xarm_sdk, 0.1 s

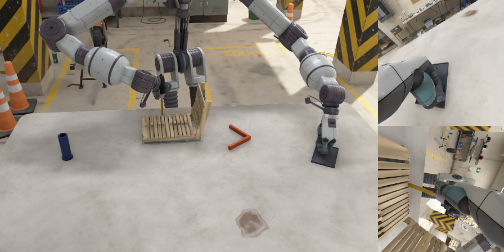R 282 -191 156, 7 89 -45, -99 1 -14, 0, tips 86 117 97, 31 58 100, 7 49 87. L 802 266 1, -10 -7 -99, -91 41 7, 0, tips 24 -50 133, 28 -66 135, 9 -55 84. Base. Camera 1711 -815 966, -75 37 -54, 44 90 0
right.set_servo_cartesian([281.8, -191.1, 155.8, -162.9, 62.3, -75.5])
right.set_gripper_position(0)
right.move_thumb(85.7, 116.8, 97.5)
right.move_index(31.1, 58.2, 100.4)
right.move_middle(6.8, 48.9, 86.6)
left.set_servo_cartesian([802.4, 266.5, 1.4, 176.0, -6.0, -113.8])
left.set_gripper_position(0)
left.move_thumb(23.8, -50.2, 132.9)
left.move_index(27.7, -66.2, 134.7)
left.move_middle(8.9, -54.9, 83.5)
base.move(0.0, 0.0, 0.0)

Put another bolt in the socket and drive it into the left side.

right.set_servo_cartesian([282.2, -191.3, 154.6, -162.8, 62.7, -75.4])
right.move_thumb(83.3, 117.6, 98.3)
right.move_index(31.3, 57.6, 95.8)
right.move_middle(7.4, 51.1, 80.9)
left.set_servo_cartesian([803.3, 266.1, 3.4, 176.0, -5.9, -113.8])
left.move_thumb(23.9, -52.3, 131.9)
left.move_index(27.9, -64.2, 133.7)
left.move_middle(8.9, -54.2, 83.0)
base.move(0.1, 0.0, 0.0)
